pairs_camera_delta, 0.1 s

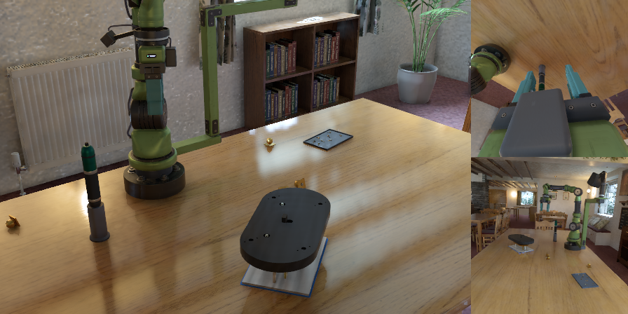R -163 -109 1139, 1 93 36, 8 36 -93, 62. Camera 718, -2 -91 -42

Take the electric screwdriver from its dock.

position x=-46 y=-21 z=+11 rotation rx=-4.1 ry=+8.8 rz=+1.5
